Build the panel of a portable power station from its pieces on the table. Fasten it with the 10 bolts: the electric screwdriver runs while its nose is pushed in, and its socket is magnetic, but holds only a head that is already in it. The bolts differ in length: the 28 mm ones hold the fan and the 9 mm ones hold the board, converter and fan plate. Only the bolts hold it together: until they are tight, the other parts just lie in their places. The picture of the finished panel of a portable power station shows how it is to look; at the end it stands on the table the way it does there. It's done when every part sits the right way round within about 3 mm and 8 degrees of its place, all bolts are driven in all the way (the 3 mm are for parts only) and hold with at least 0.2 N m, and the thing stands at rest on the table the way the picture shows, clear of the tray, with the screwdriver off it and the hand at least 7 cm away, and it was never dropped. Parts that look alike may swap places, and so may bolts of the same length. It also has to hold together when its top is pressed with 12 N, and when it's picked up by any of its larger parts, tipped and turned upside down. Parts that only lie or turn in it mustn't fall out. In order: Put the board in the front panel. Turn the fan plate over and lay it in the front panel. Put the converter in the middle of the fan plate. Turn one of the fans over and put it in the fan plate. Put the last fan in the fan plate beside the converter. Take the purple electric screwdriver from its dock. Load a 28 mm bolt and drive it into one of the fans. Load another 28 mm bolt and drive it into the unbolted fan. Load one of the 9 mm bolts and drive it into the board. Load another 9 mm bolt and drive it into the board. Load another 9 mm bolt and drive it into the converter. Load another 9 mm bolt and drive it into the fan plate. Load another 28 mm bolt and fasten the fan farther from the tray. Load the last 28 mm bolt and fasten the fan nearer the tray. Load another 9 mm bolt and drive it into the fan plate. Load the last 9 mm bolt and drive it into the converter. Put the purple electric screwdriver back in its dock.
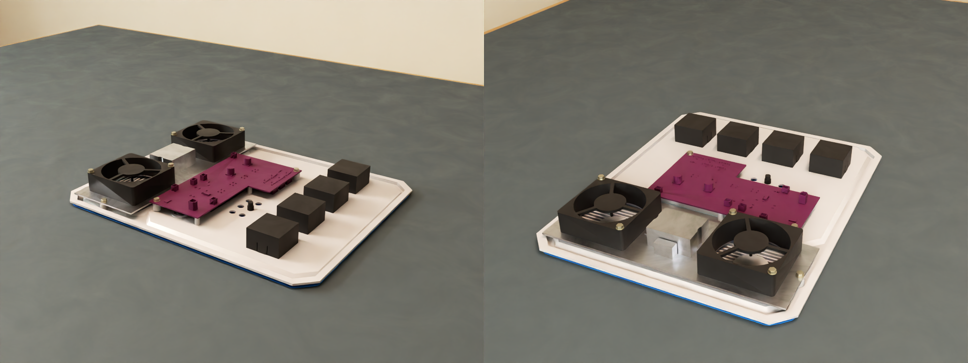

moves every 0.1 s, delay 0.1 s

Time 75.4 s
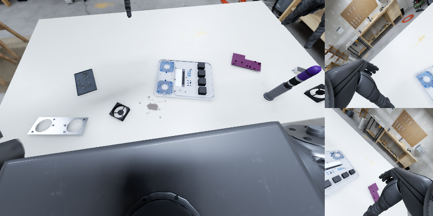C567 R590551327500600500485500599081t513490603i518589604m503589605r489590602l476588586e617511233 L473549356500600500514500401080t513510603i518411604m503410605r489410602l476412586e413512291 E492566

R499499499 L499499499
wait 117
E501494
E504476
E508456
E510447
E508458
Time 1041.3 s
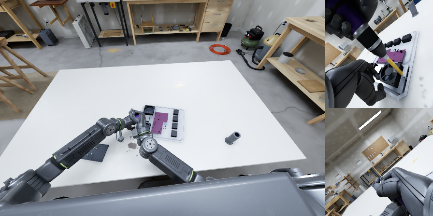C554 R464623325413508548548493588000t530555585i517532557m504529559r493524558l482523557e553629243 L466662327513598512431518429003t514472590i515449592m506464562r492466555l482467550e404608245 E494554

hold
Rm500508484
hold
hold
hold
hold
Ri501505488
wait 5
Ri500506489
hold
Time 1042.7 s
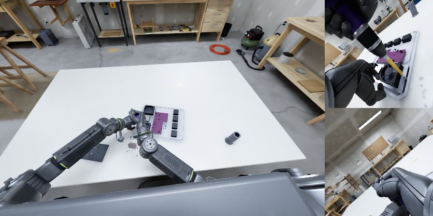C554 R464623325413508548548493588000t530555585i517532557m505529559r493524558l482523557e553629243 L466662327513598512431518429003t514472590i515449592m506464562r492466555l482467550e404608245 E494554

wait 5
Rt499503499
hold
hold
hold
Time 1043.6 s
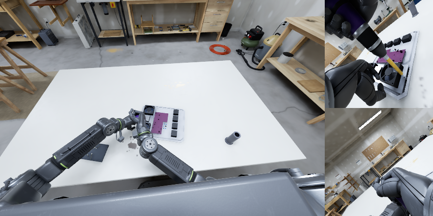C554 R464623325413508548548493588000t530555586i517532557m505529559r493524558l482523557e553629243 L466662327513598512431518429003t514472590i515449592m506464562r492466555l482467550e404608245 E494554

Ri499506489
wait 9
Rt498502498
R500499498
R498499497
R497499496
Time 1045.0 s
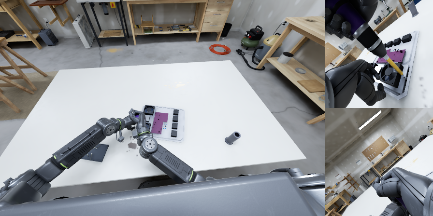C554 R464623325413508548548493588000t530555585i517532557m505529559r493524558l482523557e553629243 L466662327513598512431518429003t514472590i515449592m506464562r492466555l482467550e404608245 E494554

R498499497
hold
Rt499502500
hold
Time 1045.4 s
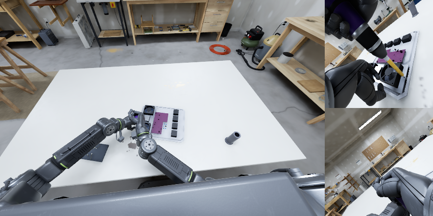C554 R463623324413508548548493588000t530555586i517532557m505529559r493524558l482523557e552629242 L466662327513598512431518429003t514472590i515449592m506464562r492466555l482467550e404608245 E494554

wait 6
Rt498503498
hold
hold
hold
Rr498511486
hold
hold
hold
Rl500512480
hold
Rr499511486
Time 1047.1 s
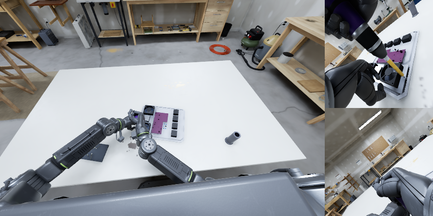C554 R463623324413508548548493588000t530555586i517532557m505529559r493524558l483523557e552629242 L466662327513598512431518429003t514472590i515449592m506464562r492466555l482467550e404608245 E494554

hold
Rt499502498
hold
Rl499511481
hold
Rl498511481
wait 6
Rt499502500
Ri499506489
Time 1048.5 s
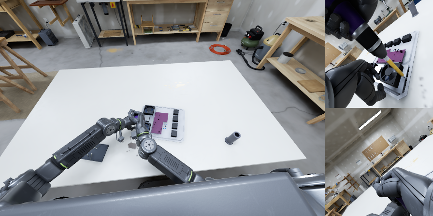C554 R463623324413508548548493588000t530555585i517532557m505529559r493524558l482523557e552629242 L466662327513598512431518429003t514472590i515449592m506464562r492466555l482467550e404608245 E494554

hold
hold
hold
hold
hold
Rt499503498
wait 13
R501500499
R501501499
Rl499512480
R501501499
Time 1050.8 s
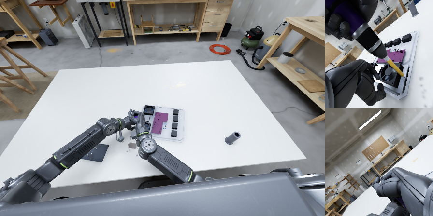C554 R463623324413508548548493588000t530555586i517532557m505529559r493524558l482523557e552629242 L466662327513598512431518429003t514472590i515449592m506464562r492466555l482467550e404608245 E494554

hold
R501501499
R501501499
R501502499
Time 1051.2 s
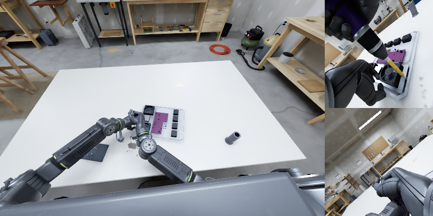C554 R463624324413508548548493588000t530555586i517532557m505529559r493524558l482523557e552629242 L466662327513598512431518429003t514472590i515449592m506464562r492466555l482467550e404608245 E494554

R501502499t498502498
R501502499
R501499499
hold
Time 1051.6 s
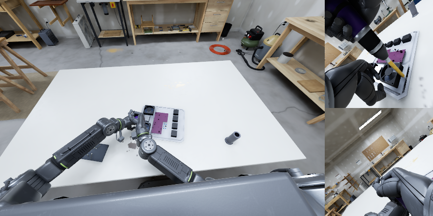C554 R463624324413508548548493588000t530555585i517532557m505529559r493524558l482523557e552629242 L466662327513598512431518429003t514472590i515449592m506464562r492466555l482467550e404608245 E494554

hold
hold
hold
hold
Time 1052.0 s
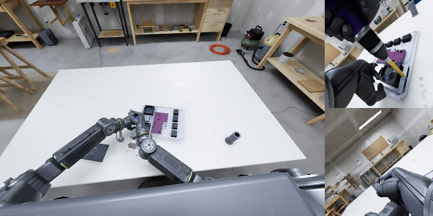C554 R463624324413509548548494588000t530555585i517532557m505529559r493524558l482523557e552629242 L466662327513598512431518429003t514472590i515449592m506464562r492466555l482467550e404608245 E494554

hold
hold
Rl499511481
Rt499502500
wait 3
R501497499
hold
hold
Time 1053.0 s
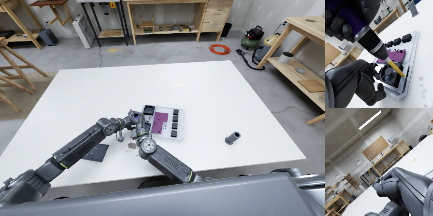C554 R463624324413508548548493588000t530555586i517532557m505529559r493524558l482523557e552629242 L466662327513598512431518429003t514472590i515449592m506464562r492466555l482467550e404608245 E494554

R501497499t499503498
R501498499
hold
hold
hold
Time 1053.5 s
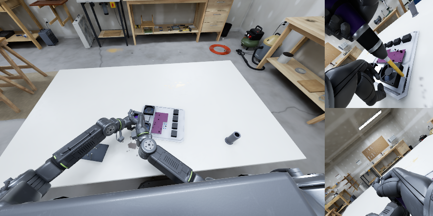C554 R463623324413508548548493588000t530555585i517532557m505529559r493524558l482523557e552629242 L466662327513598512431518429003t514472590i515449592m506464562r492466555l482467550e404608245 E494554

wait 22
Rt498502498
hold
hold
hold
hold
hold
hold
Rt499502499l498511481
hold
hold
hold
hold
Rt499502500l499511481
hold
hold
hold
hold
hold
hold
Rt499503498l500512481
hold
hold
hold
hold
hold
R501500500l498511481
hold
R501501500
R501501499
hold
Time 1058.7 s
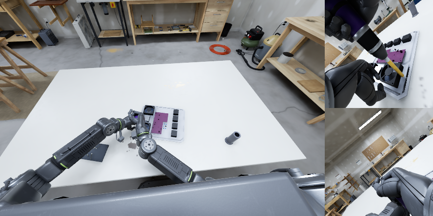C554 R463624325413508548548493588000t530555586i517532557m505529559r493524558l482523557e552629242 L466662327513598512431518429003t514472590i515449592m506464562r492466555l482467550e404608245 E494554

R501502498
R501502499m500509485
R501503499
R501504499
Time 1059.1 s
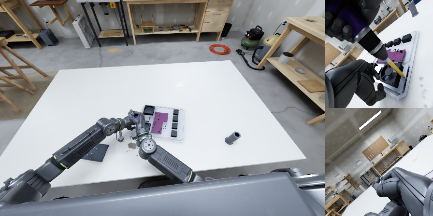C554 R463624325413508548548493588000t530555586i517532557m505529559r493524558l482523557e552629242 L466662327513598512431518429003t514472590i515449592m506464562r492466555l482467550e404608245 E494554

R501505499
hold
R501499499
Rt498502498
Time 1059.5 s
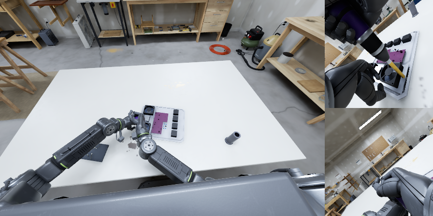C554 R463626325413508548548493588000t530555586i517532557m505530559r493524558l482523557e552629242 L466662327513598512431518429003t514472590i515449592m506464562r492466555l482467550e404608245 E494554

hold
hold
Rm500508484
Rl499511481
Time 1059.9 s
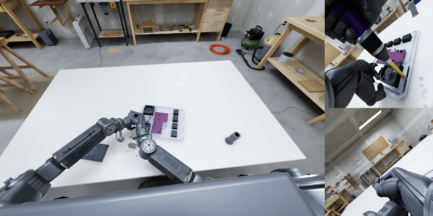C554 R463625325413508548548493588000t529555585i517532557m505530559r493524558l482523557e552629242 L466662327513598512431518429003t514472590i515449592m506464562r492466555l482467550e404608245 E494554

Rt499502499
hold
hold
hold
hold
hold
hold
hold
Rt499502500
Rl500512480
hold
hold
hold
hold
Rt499503498
Rl498511481
hold
Rm499508484
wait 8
Rm500508484
Rr499511486
hold
hold
hold
hold
Rt498502498
hold
Rm500508483
hold
hold
Rt499502499
hold
hold
Rl499511480
hold
hold
hold
hold
hold
Rt499502500
hold
hold
R501500499l500512481
R501502499499501500500
R501503499
R501504499t499503498
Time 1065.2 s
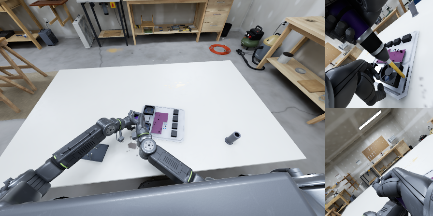C554 R463625325413508548548493588000t530555586i517532557m505530559r493524558l483523557e552629242 L466662327513598512431518429003t514472590i515449592m506464562r492466555l482467550e404608245 E494554

R501504499
Rl499511480
hold
hold
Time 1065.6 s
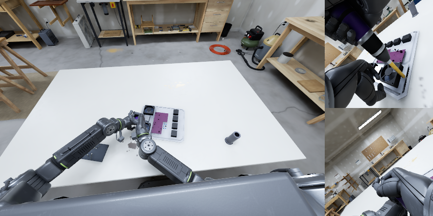C554 R463626325413509549548493587000t530555586i517532557m505530559r493524558l483523557e551629242 L466662327513598512431518429003t514472590i515449592m506464562r492466555l482467550e404608245 E494554

Rl498511481
hold
R502502499
hold
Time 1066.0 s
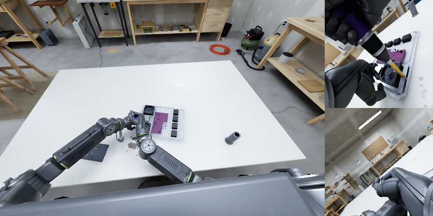C554 R463626325413509549548493587000t530555586i517532557m505530559r493524558l482523557e551629242 L466662327513598512431518429003t514472590i515449592m506464562r492466555l482467550e404608245 E494554

Rr498511486
R501502499
hold
R501502499
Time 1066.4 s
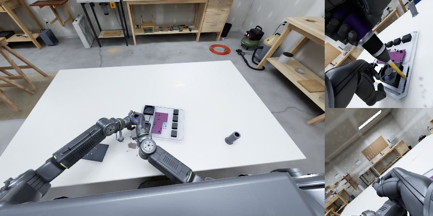C554 R463626325413509549548493587000t530555586i517532557m505530559r493524558l482523557e552629242 L466662327513598512431518429003t514472590i515449592m506464562r492466555l482467550e404608245 E494554

Rt499503498
hold
R502502499
hold
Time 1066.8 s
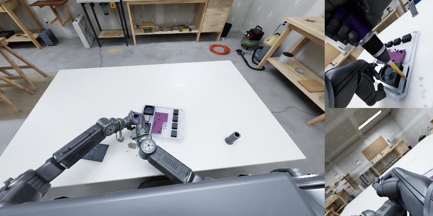C554 R463627325413509549548493587000t530555586i517532557m505530559r493524558l482523557e551629242 L466662327513598512431518429003t514472590i515449592m506464562r492466555l482467550e404608245 E494554

Rm499508484
Rt498502498l499511480
R501503498
hold
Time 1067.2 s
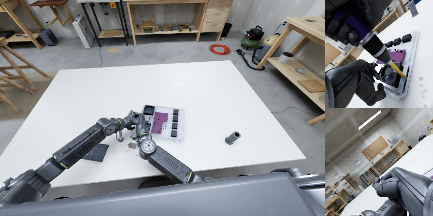C554 R463627325413509549548493587000t530555585i517532557m504530559r493524558l482523557e551629242 L466662327513598512431518429003t514472590i515449592m506464562r492466555l482467550e404608245 E494554

hold
R502502499
hold
hold
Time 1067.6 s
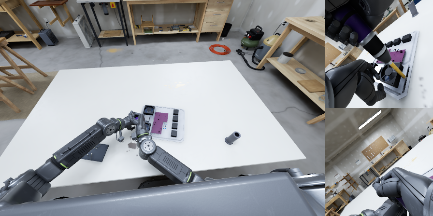C554 R463627325413509549548493587000t530555585i517532557m504530559r492524558l482523557e551629242 L466662327513598512431518429003t514472590i515449592m506464562r492466555l482467550e404608245 E494554

R501502499
R501503499t499502500
hold
hold
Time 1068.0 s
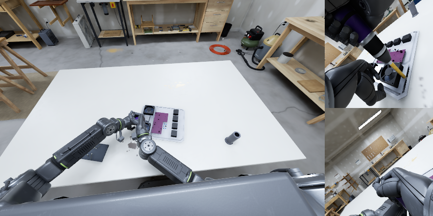C554 R463627325413509549548493587000t530555585i517532557m504530559r492524558l482523557e551629242 L466662327513598512431518429003t514472590i515449592m506464562r492466555l482467550e404608245 E494554

hold
hold
hold
hold
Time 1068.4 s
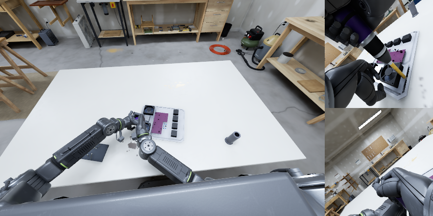C554 R463627325413509549548493587000t530555586i517532557m504530559r492524558l482523557e551629243 L466662327513598512431518429003t514472590i515449592m506464562r492466555l482467550e404608245 E494554

R502502499m500508483r499511485
R502503499
Rt499502498
hold
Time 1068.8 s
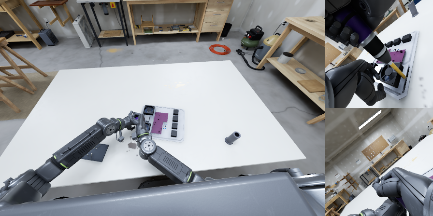C554 R463627325413509548548493588000t530555586i517532557m505529559r493524557l482523557e552629243 L466662327513598512431518429003t514472590i515449592m506464562r492466555l482467550e404608245 E494554

Rr499511486
R502502499500500501500
Rt499502499
hold
Rm500508484
R501503499
Rl500512480
R501502499
Rr498511486
R502502499
Rl499511480
hold
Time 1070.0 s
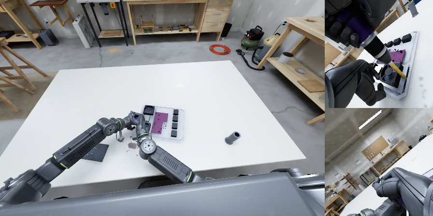C554 R463627325413509548548493588000t530555585i517532557m505530559r493524557l483523557e552629243 L466662327513598512431518429003t514472590i515449592m506464562r492466555l482467550e404608245 E494554

Rm499508484
Rl498511481
hold
hold
hold
hold
R501503499
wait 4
Rt498503500
Re467495457
hold
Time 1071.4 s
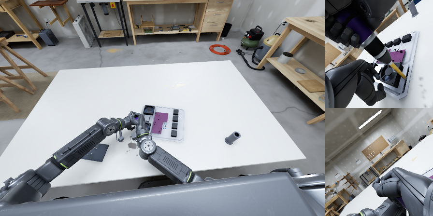C554 R463628325413510548548493588000t530555585i517532557m504530559r493524557l482523557e551629243 L466662327513598512431518429003t514472590i515449592m506464562r492466555l482467550e404608245 E494554

Rl500512481
Rt499503498l499511481
Rt499503497m500508484
hold
